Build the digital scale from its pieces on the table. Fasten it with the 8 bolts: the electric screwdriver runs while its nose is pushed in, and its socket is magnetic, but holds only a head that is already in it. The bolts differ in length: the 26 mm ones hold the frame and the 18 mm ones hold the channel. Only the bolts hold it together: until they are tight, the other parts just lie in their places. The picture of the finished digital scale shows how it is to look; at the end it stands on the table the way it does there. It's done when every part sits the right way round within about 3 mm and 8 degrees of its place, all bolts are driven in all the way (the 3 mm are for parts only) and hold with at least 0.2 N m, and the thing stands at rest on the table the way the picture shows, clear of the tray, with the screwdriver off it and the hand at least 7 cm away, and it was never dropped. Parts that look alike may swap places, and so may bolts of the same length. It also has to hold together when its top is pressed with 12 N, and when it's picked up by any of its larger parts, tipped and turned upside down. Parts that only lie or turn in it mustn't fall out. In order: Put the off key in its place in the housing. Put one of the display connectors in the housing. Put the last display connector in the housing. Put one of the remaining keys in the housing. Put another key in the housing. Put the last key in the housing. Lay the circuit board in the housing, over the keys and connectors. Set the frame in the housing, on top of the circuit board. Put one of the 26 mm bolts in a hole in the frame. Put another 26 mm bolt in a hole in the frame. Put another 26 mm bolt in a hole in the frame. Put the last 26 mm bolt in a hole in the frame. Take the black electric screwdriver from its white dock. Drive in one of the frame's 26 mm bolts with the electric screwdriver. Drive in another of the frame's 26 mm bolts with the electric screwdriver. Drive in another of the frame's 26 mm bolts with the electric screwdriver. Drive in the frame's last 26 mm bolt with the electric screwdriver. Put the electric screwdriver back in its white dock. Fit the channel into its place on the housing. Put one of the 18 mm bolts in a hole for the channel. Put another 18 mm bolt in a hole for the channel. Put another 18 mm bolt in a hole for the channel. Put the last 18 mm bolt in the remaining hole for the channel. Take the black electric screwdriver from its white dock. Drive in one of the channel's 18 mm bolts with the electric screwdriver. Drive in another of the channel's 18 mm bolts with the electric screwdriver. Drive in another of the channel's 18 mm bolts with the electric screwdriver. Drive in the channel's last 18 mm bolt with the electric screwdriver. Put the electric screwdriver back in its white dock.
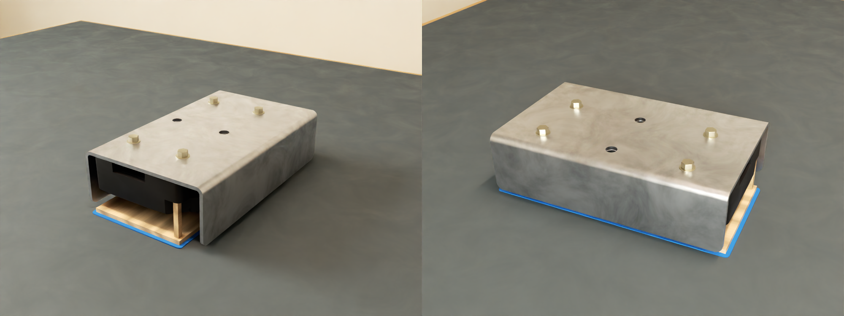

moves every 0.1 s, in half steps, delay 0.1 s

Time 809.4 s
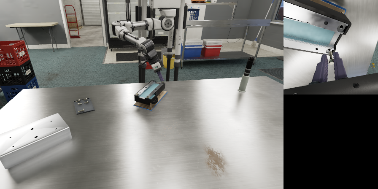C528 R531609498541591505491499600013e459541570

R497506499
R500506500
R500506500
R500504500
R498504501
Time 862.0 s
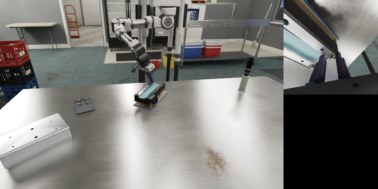C528 R517613505537591520442506581021e458537572

hold
hold
hold
hold
hold
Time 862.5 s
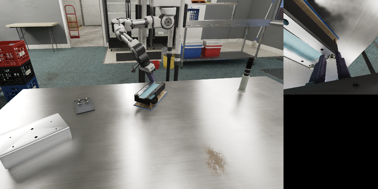C528 R517613505537591520442506581021e458537572

hold
hold
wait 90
R500496500
R502476499
R508452498498498501500e499470498
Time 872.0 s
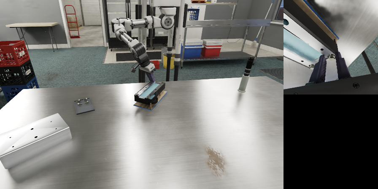C528 R517613505537591520442506581021e458536573

R526428498496496502500
R544416498496494505526e503450485
R555408496496492505500
R559406496493492504500e511442474
R562410497493492504500
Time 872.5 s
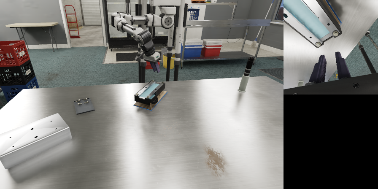C528 R526592504534592518438507578035e459523569

R563410496494492505500e521444467
R570414495496490505500
R574418491496490505500e531448450
R581426483494490505500
R587436477494490505500e547452430
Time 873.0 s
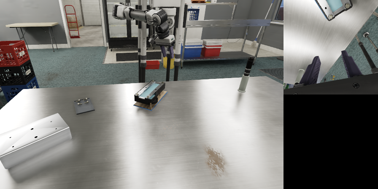C528 R544570503528595515431509572047e466509557

R595450471494490505500
R601464465494492505500e566464418
R605482464494492505500
R605492464494490505500e576498413
R604498466494490505500e577516415
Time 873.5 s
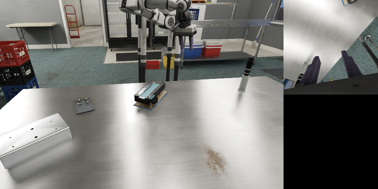C528 R570560495521597512425508566047e484503535

R605500472494492505500
R604500484494492505500
R606498497492490506500e590484449
R609500511492490506500
R610502522494490505500e594510451
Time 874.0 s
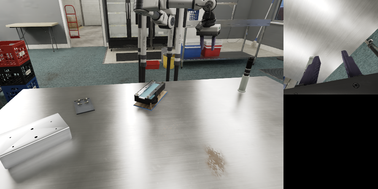C528 R597560490514599509419507558047e508502518

R609502531496492505500
R607500537496492505500
R604500536494490505500e602490479
R602504532494490505500
R603510525494492505500e609496488
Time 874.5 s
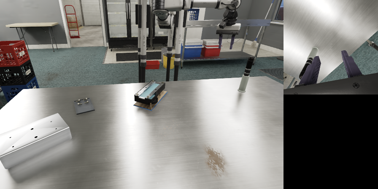C528 R625560499508600505414505551047e534503510

R607516519497492506500
R608522512497490506500e619510499
R607528507496490505500
R601528499496492505500
R590530496496494505500e604524518
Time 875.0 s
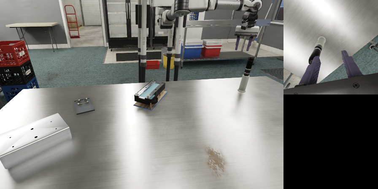C528 R653565502502600502410501544047e564507510

R566534497497496504500
R538536499496496502500
R512524498
hold
hold
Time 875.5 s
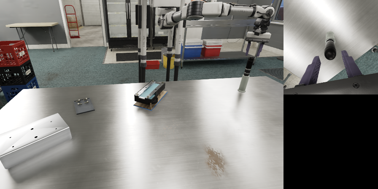C528 R665572502500600500409500541047e575511512

hold
hold
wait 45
R500502500
R500516500
R502534499
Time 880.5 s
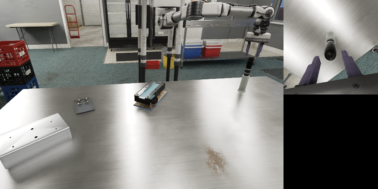C528 R665573502500600500409500541047e575511512

R502546499e503516496
R502548499
R501548502
R501550502
R501548502
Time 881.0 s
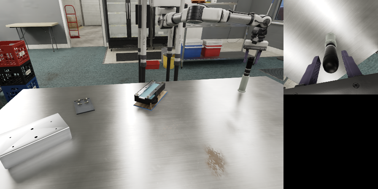C528 R665586502500600500409500541047e576517511

R500546500500500500460e504518498
R500530500500500500460
R500512500500502500460
hold
hold
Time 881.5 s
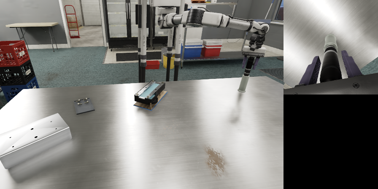C528 R665592502500600500409500542034e577520511

R500500500500500500466
R500500500
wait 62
R500498500
R500480500
R501452497
R501428497
R499422498e497460506
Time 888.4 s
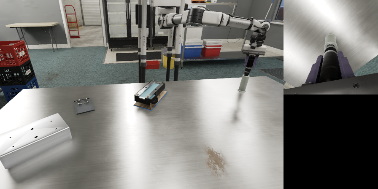C528 R665586502500600500409500542031e576517511

R500422500
R500424500
R501422502e498462510
R500420500
R487420500
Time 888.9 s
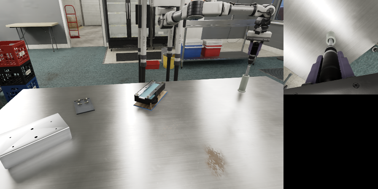C528 R665566502500600500409500541031e576507513

R465424502e465458502
R437442504
R411468506
R394490503e393506477
R389498503
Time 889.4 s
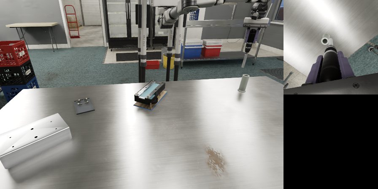C528 R651553503500600500409500542031e558500511

R391500503
R393500502e394498501
R394500503
R395500505e396496513
R395500505
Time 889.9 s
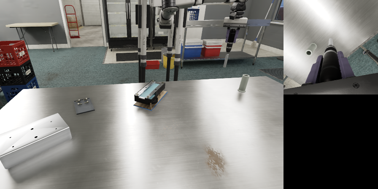C528 R623553503500600500409500542031e530501511

R392498504e397500527
R388498502
R387496500e395506541
R390498501
R393498502e405512552
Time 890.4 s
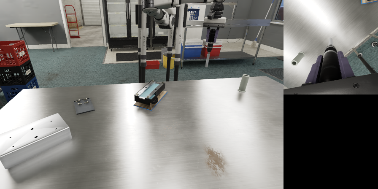C528 R594552504500600500409500542031e503503520

R393498502
R391500503e410502569
R389504503e413502575
R389508503
R392512504e424528575
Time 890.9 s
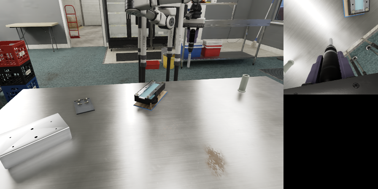C528 R566553505500600500409500541031e480506538

R395516505
R399522505e439530577
R401530504
R403540503e454538576
R406548501
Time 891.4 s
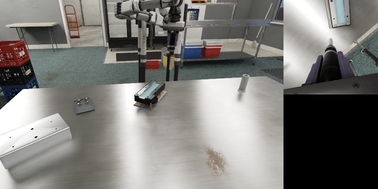C528 R539559506500600500409500541031e464516558

R412550500e467540567
R420548499
R439542500
R464534501
R485520501
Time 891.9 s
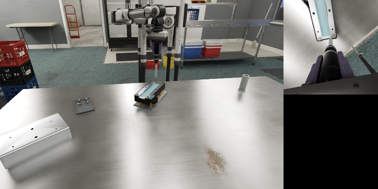C528 R520572506500600500409500542031e458525571

R496512500
hold
R500500500
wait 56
R498498501
hold
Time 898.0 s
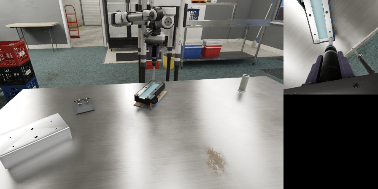C528 R519574506500600500409500541031e458526572

R499500503
R499504503e499494503
hold
R500504500
hold
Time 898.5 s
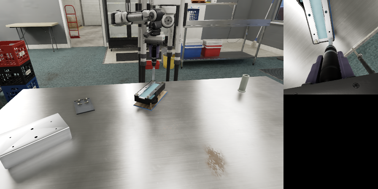C528 R518575506500600500409500541031e458526573

R499502498
hold
R499500498
hold
R500500500
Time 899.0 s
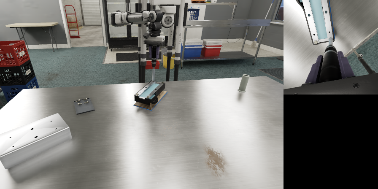C528 R518576506500600500409500541031e458526572

R500502500
R500504500498500501500
R500504500
R500504500
R500506500
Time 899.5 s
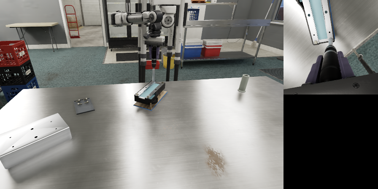C528 R518577506500600500409500541031e458527572

R500508500
R499508498
R499508498
R499508498
R500510500
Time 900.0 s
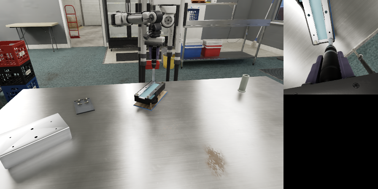C528 R518577506500600500409500541031e458527572

hold
R499510498
hold
R500510500
hold
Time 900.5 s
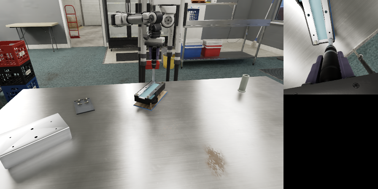C528 R518578506500600500409500541031e458527572

hold
hold
R499508498
hold
R500510500
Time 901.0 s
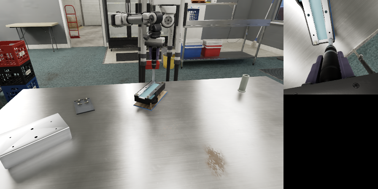C528 R518578506500600500409500541031e458528572

hold
hold
hold
R497508499
hold
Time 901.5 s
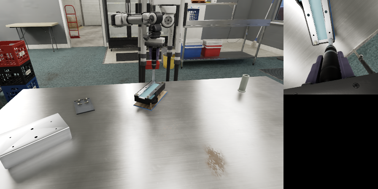C528 R518579506500600499409500541031e458528573

R499508498
R500508500
hold
hold
hold
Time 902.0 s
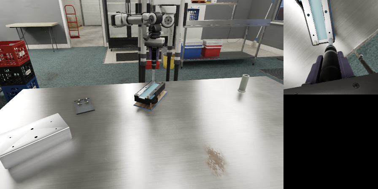C528 R518579506500600499409500541031e458528573

R499508498
hold
R500508500
R500510500
hold
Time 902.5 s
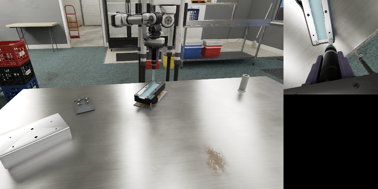C528 R518579506500600499409500541031e458528573

hold
hold
R500508500
R500510500
hold
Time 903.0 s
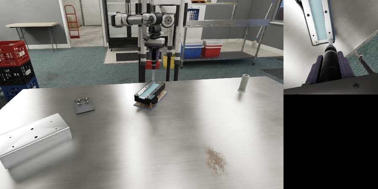C528 R518579506500600499409500541030e458528573

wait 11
R499498498
R500476500
R501456497
R500440491
R496440475
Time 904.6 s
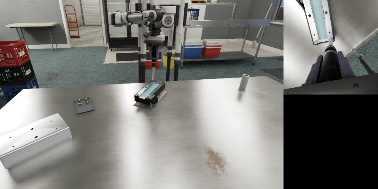C528 R518572505499600499409500541030e458525572

R489462440e515472459
R484484409
R480494396
R480498396e528494433
R479500398
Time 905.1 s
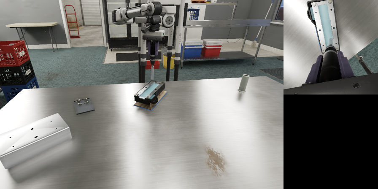C528 R514566484500600500409500541030e463521557

R479502398
R479504398e538498435
R481510402
R480516409
R483522423
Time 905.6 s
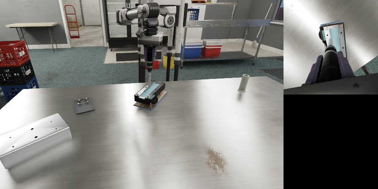C528 R509568458500600500409500541030e473522541

R489524449e525506467
R495524473
R498516492
R499510498
hold
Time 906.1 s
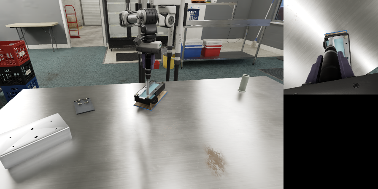C528 R507574451499600499409500541030e477524536

hold
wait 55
R501500502
R501502502501500502500
R500504500
R500502500
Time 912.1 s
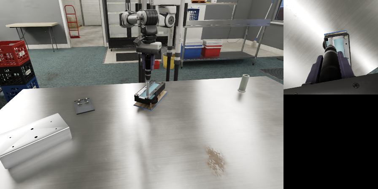C528 R507574451499600500409499541030e477524536

R500502500
R501502502
R501502502
R500502500
hold
